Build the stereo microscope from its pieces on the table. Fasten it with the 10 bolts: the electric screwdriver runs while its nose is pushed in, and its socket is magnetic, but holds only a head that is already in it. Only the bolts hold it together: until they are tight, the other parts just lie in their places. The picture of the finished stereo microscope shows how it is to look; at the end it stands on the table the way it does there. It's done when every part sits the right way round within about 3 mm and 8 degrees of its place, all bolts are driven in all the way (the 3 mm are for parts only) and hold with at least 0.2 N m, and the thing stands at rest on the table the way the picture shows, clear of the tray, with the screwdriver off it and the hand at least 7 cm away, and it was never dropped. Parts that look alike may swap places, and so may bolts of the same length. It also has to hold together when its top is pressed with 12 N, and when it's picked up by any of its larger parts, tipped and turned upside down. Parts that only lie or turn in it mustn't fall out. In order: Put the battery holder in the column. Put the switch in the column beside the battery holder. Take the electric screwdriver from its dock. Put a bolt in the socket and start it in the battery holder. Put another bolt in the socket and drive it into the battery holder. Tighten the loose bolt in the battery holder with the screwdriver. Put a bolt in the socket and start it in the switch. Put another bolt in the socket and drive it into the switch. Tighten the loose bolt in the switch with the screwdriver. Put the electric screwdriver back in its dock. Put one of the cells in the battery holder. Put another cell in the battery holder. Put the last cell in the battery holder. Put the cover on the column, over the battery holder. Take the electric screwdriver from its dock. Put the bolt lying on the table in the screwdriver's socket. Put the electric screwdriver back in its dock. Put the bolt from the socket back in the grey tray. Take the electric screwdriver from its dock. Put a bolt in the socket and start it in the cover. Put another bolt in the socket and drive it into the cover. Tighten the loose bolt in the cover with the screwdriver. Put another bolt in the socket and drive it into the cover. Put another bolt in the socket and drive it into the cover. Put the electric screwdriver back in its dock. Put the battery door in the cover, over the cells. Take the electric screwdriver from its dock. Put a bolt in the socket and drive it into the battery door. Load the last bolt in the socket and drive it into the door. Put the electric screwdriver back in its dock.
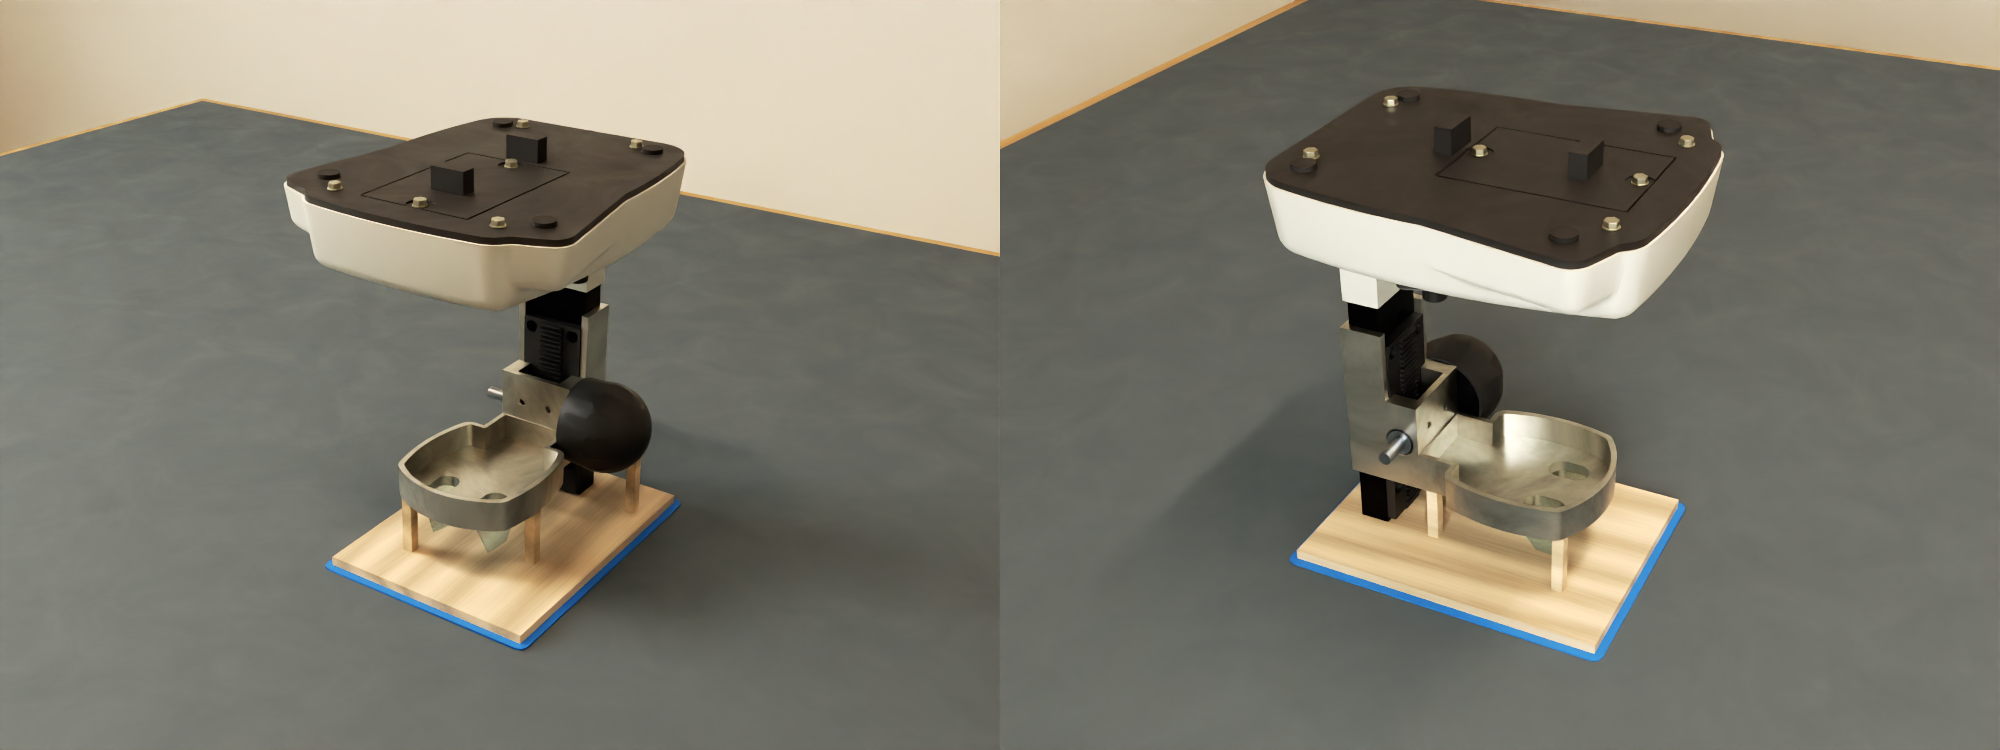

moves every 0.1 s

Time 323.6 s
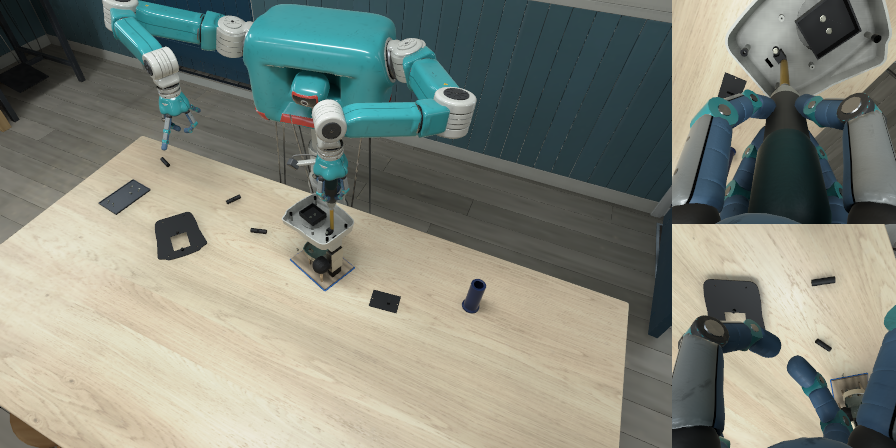C547 R384693525500600500595500470012t500488611i596500609m500513612r405500609e343631584 L494689453501600501421500561022t500520622i517500622m500484623r482500623e564643470

Lt502477487i469501479m509533475r528501482
L501496501t502477487i469501479m509533475r528501482
L501495500t502477487i469501479m509533475r528501482
L500493500t502477487i469501479m509533475r528501482
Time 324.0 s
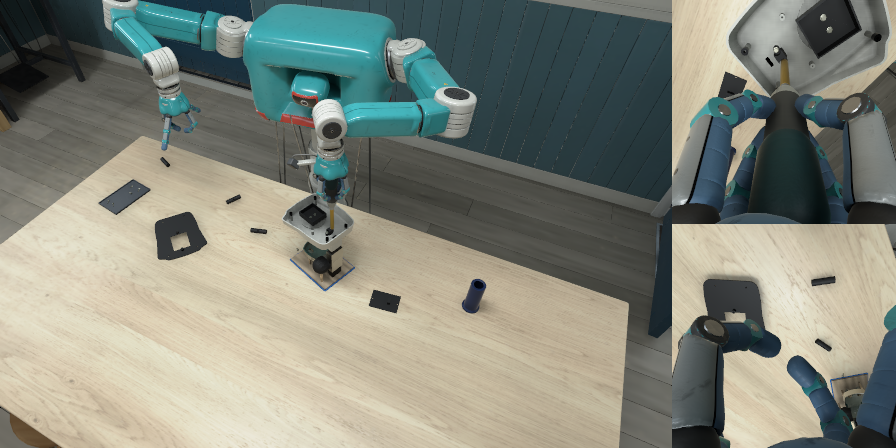C547 R384693525500600500595500470012t500488611i596500609m500513612r405500609e343631584 L494688453501600501421500561022t500520622i517500622m500484623r482500623e564643470

L500492501t502477487i469501479m509533475r528501482
L501493500t502477487i469501479m509533475r528501482
L503495499t502477486i469501478m509533475r528501481
Lt502477486i469501478m509533475r528501481
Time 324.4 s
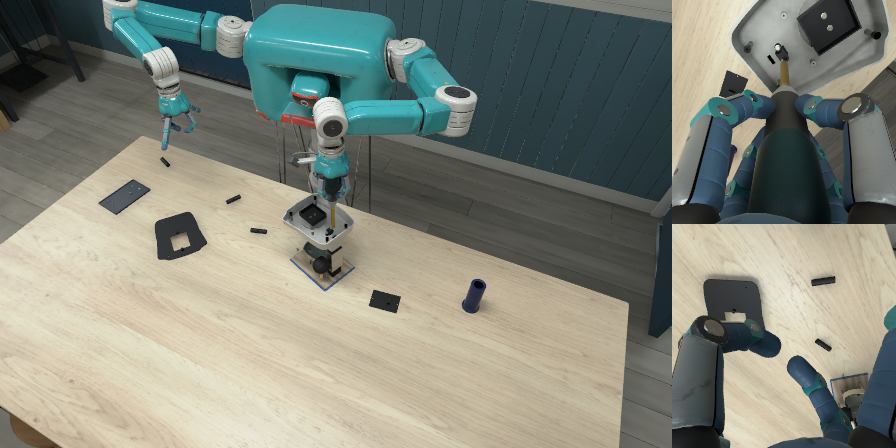C547 R384693525500600500595500470012t500488611i596500609m500513612r405500609e343631584 L495687452501600501421500561022t500520622i517500622m500484623r482500623e564642470

Lt502477486i469501479m509533475r528501482
Lt502477486i469501479m509533475r528501482
Lt502477486i469501479m509533475r528501482
Lt502477486i469501479m509533475r528501482
Lt502477486i469501479m509533475r528501482
L500499501t502477486i469501479m509533475r528501482
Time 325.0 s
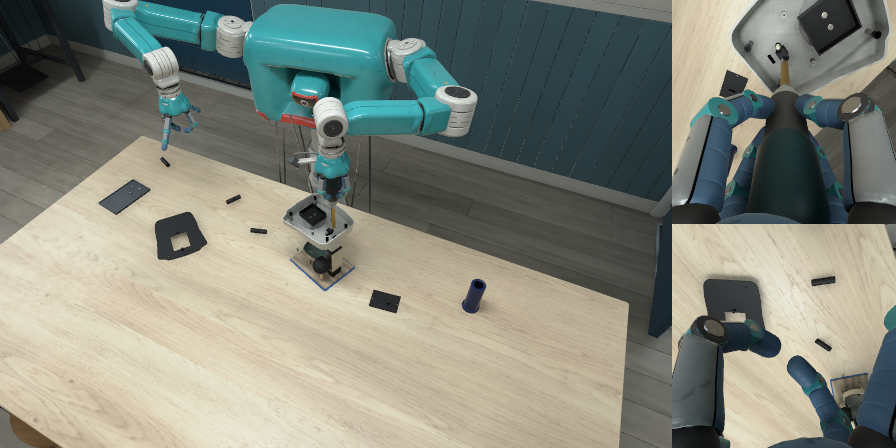C547 R384693525500600500595500470012t500488611i596500609m500513612r405500609e343631584 L495687452501600501421500561022t500520622i517500622m500484623r482500623e564642470

Lt502477486i469501479m509533475r528501482
L500500501t502477487i469501479m509533475r528501482
L500500501t502477487i469501479m509533475r528501482
L500498501t502477487i469501479m509533475r528501482
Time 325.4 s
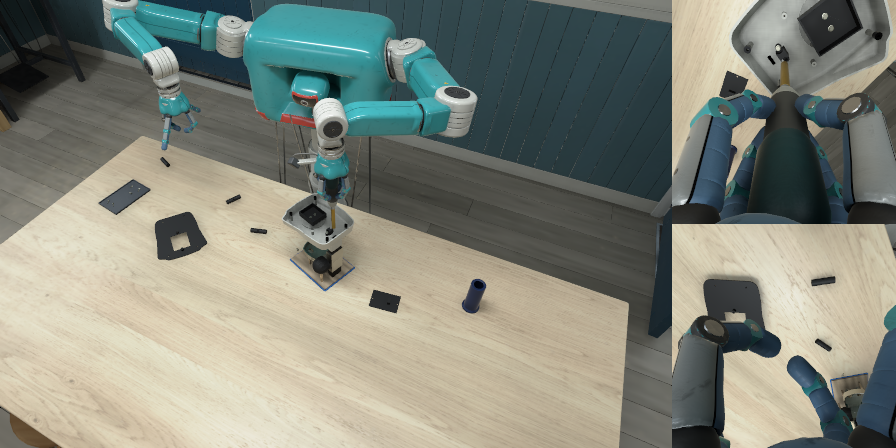C547 R384693526500600500595500470012t500488611i596500609m500513612r405500609e343631584 L494687452501600501421500561022t500520622i517500622m500484623r482500623e564642470

Lt502477487i469501479m509533475r528501482
Lt502477486i469501479m509533475r528501482
Lt502477486i469501479m509533475r528501482
Lt502477486i469501479m509533475r528501482
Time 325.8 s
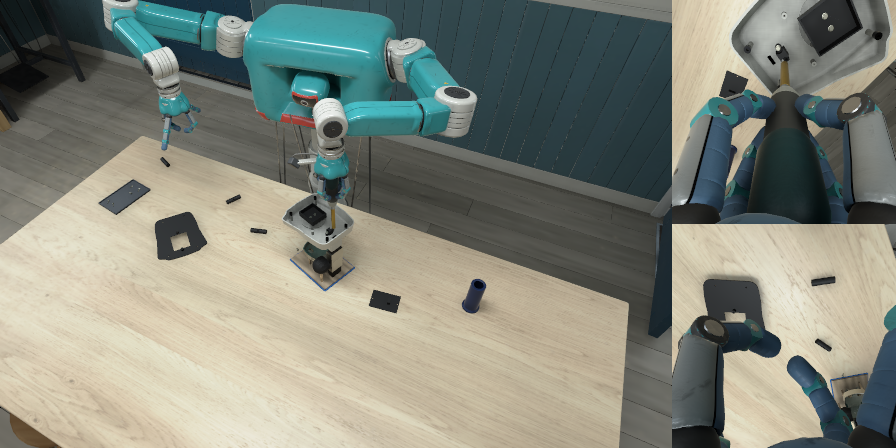C547 R384693525500600500595500470012t500488611i596500609m500513612r405500609e343631584 L494687452501600501421500561022t500520622i517500622m500484623r482500623e564642470

Lt502477486i469501479m509533475r528501482
Lt502477486i469501479m509533475r528501482
Lt502477487i469501479m509533475r528501482
Lt502477487i469501479m509533475r528501482
Lt502477487i469501479m509533475r528501482
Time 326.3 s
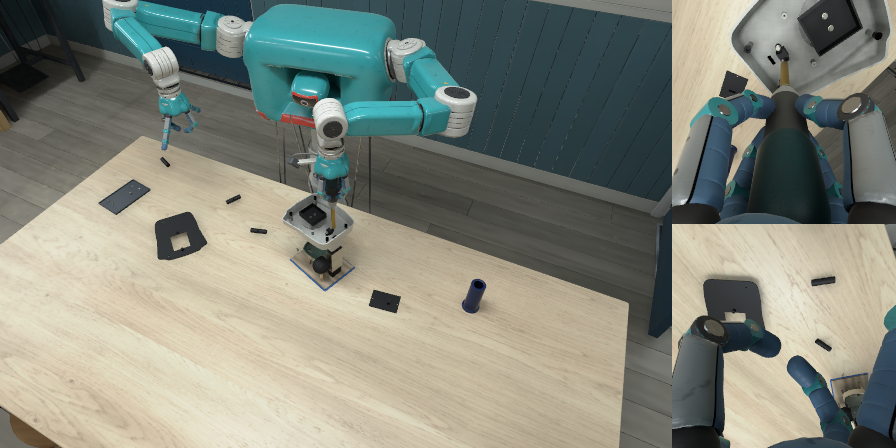C547 R384693525500600500595500470012t500488611i596500609m500513612r405500609e343631584 L494687452501600501421500561022t500520622i517500622m500484623r482500623e564642470

Lt502477486i469501479m509533475r528501482
Lt502477486i469501479m509533475r528501482
Lt502477486i469501479m509533475r528501482
Lt502477487i469501479m509533475r528501482
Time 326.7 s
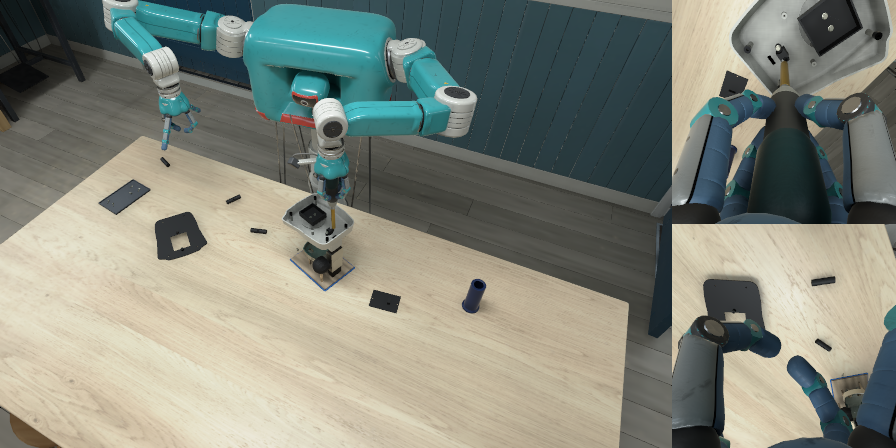C547 R384693525500600500595500470012t500488611i596500609m500513612r405500609e343631584 L494687452501600501421500561022t500520622i517500622m500484623r482500623e564642470

L499497501t502477487i469501479m509533475r528501482
L497497501t502477487i469501479m509533475r528501482
L497496502t502477486i469501479m509533475r528501482
L498495503t502477486i469501479m509533475r528501482
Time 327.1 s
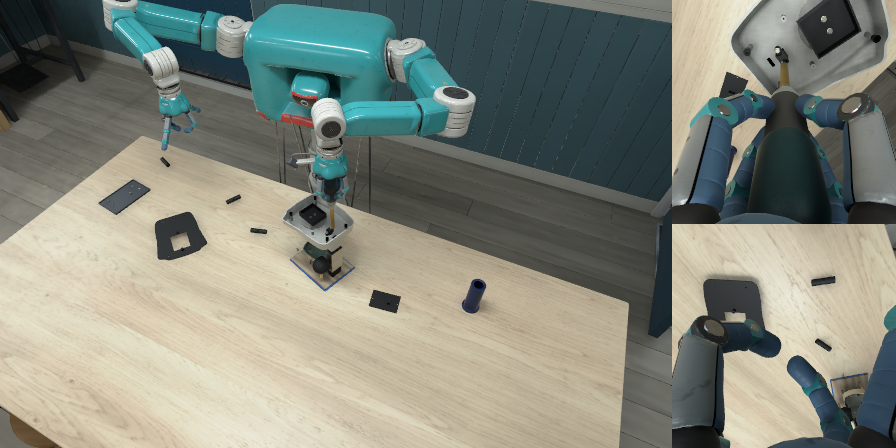C547 R384693525500600500595500470012t500488611i596500609m500513612r405500609e343631584 L494687452501600501421500561022t500520622i517500622m500484623r482500623e563642470

Lt502477486i469501479m509533475r528501482
Lt502477486i469501479m509533475r528501482
Lt502477486i469501479m509533475r528501482
Lt502477486i469501479m509533475r528501482
Lt502477486i469501479m509533475r528501482
L501498501t502477486i469501479m509533475r528501482
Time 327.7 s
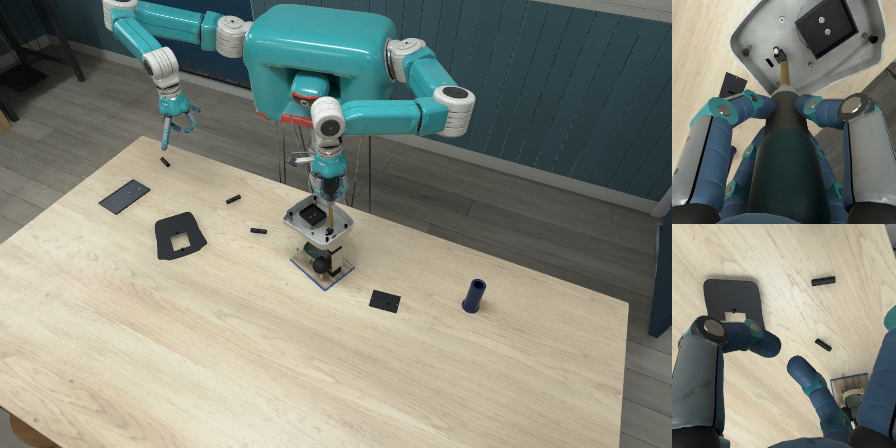C547 R384693525500600500595500470012t500488611i596500609m500513612r405500609e343631584 L493687453501600501421500561022t500520622i517500622m500484623r482500623e563642470

L501499501t502477486i469501479m509533475r528501482
L501500501t502477486i469501479m509533475r528501482
L500501501t502477486i469501479m509533475r528501482
L500501501t502477486i469501479m509533475r528501482
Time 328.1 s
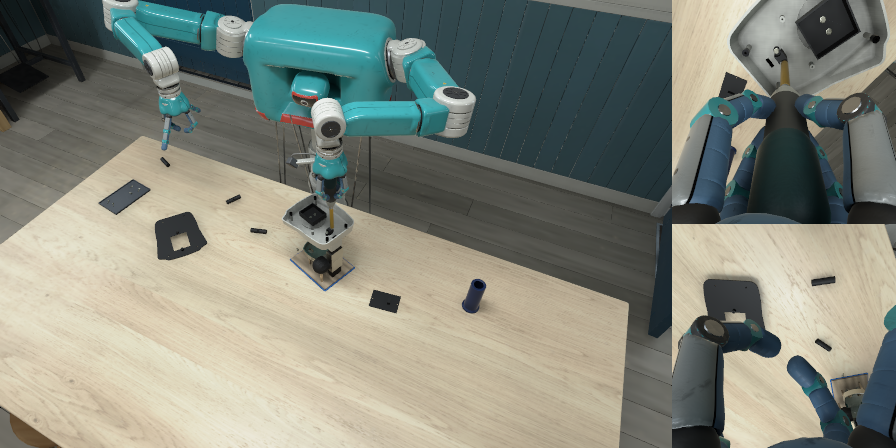C547 R384693525500600500595500470012t500488611i596500609m500513612r405500609e343631584 L493688453501600501421500561022t500520622i517500622m500484623r482500623e563643470

L500500501t502477486i469501479m509533475r528501482
L500500501t502477486i469501479m509533475r528501482
L500500502t502477486i469501479m509533475r528501482
L500498501t502477487i469501479m509533475r528501482
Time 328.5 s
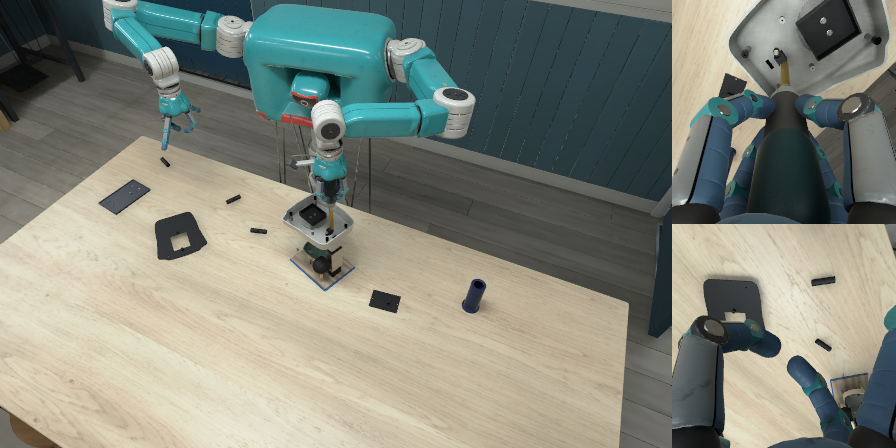C547 R384693525500600500595500470012t500488611i596500609m500513612r405500609e343631584 L493689453501600501421500561022t500520622i517500622m500484623r482500623e563643470

Lt502477487i469501479m509533475r528501482
Lt502477487i469501479m509533475r528501482
Lt502477487i469501479m509533475r528501482
Lt502477487i469501479m509533475r528501482
Lt502477487i469501479m509533475r528501482
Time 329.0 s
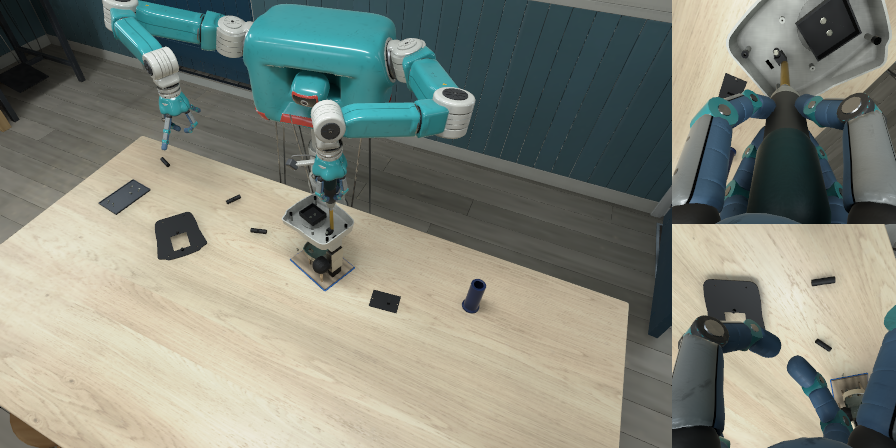C547 R384693525500600500595500470012t500488611i596500609m500513612r405500609e343631584 L493689453501600501421500561022t500520622i517500622m500484623r482500623e563643470

Lt502477486i469501479m509533475r528501482
Lt502477486i469501479m509533475r528501482
Lt502477487i469501479m509533475r528501482
L500497502t502477487i469501479m509533475r528501482
L500496502t502477487i469501479m509533475r528501482
L500495501t502477486i469501479m509533475r528501482
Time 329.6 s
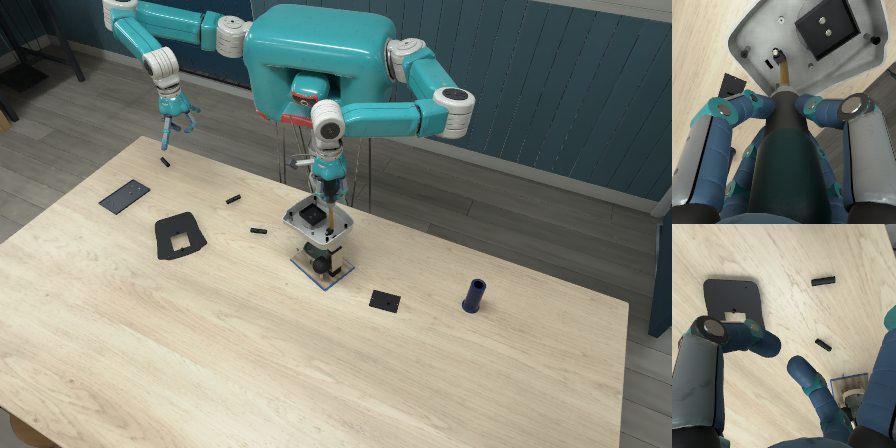C547 R384693525500600500595500470012t500488611i596500609m500513612r405500609e343631584 L493689453501600501421500561022t500520622i517500622m500484623r482500623e563643470

L500495500t502477486i469501479m509533475r528501482
Lt502477486i469501479m509533475r528501482
Lt502477486i469501479m509533475r528501482
Lt502477486i469501479m509533475r528501482
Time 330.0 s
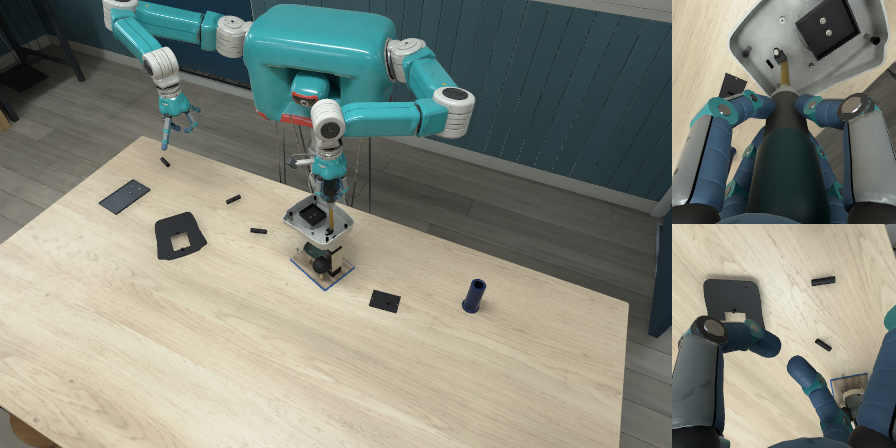C547 R384693525500600500595500470012t500488611i596500609m500513612r405500609e343631584 L493688453501600501421500561022t500520622i517500622m500484623r482500623e563643470

Lt502477486i469501479m509533475r528501482
Lt502477486i469501479m509533475r528501482
Lt502477486i469501479m509533475r528501482
L501498501t502477486i469501479m509533475r528501482
L501499500t502477486i469501479m509533475r528501482
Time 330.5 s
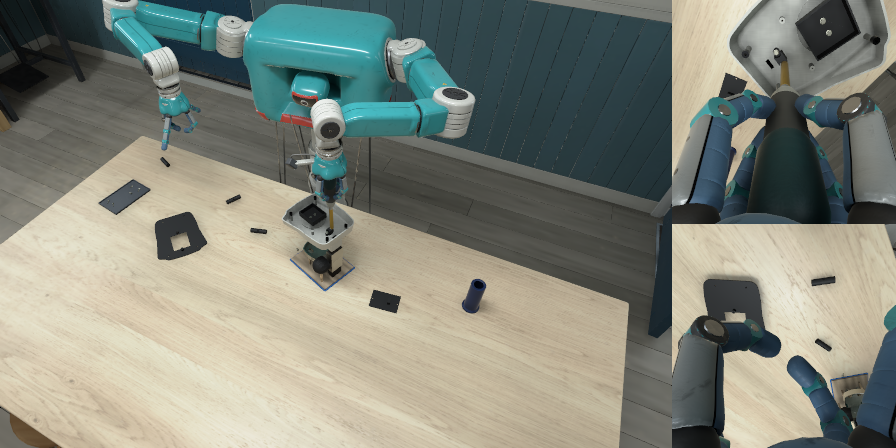C547 R384693525500600500595500470012t500488611i596500609m500513612r405500609e343631584 L493688453501600501421500561022t500520622i517500622m500484623r482500623e563643470

L501500501t502477486i469501479m509533475r528501482
Lt502477486i469501478m509533475r528501482
Lt502477487i469501479m509533475r528501482
Lt502477487i469501479m509533475r528501482
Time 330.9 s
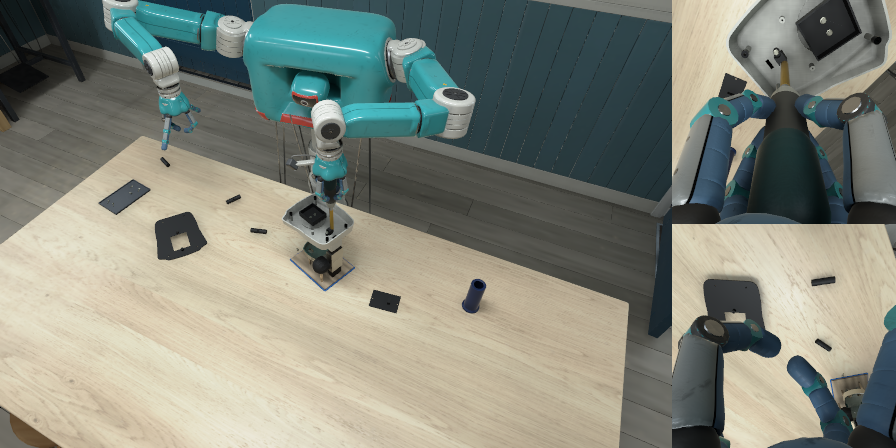C547 R384693525500600500595500470012t500488611i596500609m500513612r405500609e343631584 L493689453501600501421500561022t500520622i517500622m500484623r482500623e563643470

Lt502477487i469501479m509533475r528501482
Lt502477486i469501479m509533475r528501482
Lt502477486i469501479m509533475r528501482
Lt502477486i469501479m509533475r528501482
Lt502477487i469501479m509533475r528501482
Lt502477487i469501479m509533475r528501482
Lt502477487i469501479m509533475r528501482
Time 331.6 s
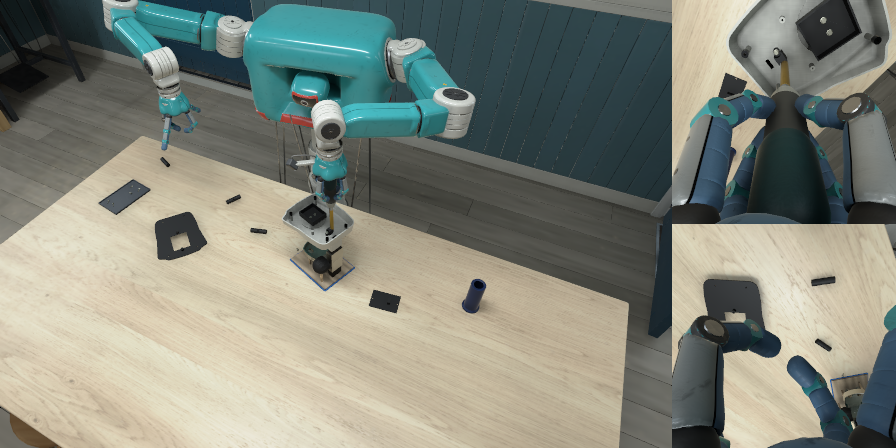C547 R384693525500600500595500470012t500488611i596500609m500513612r405500609e343631584 L493689453501600501421500561022t500520622i517500622m500484623r482500623e563643470

Lt502477486i469501479m509533475r528501482
L500497500t502477486i469501479m509533475r528501482
L500496500t502477486i469501479m509533475r528501482
L500495501t502477486i469501478m509533475r528501482
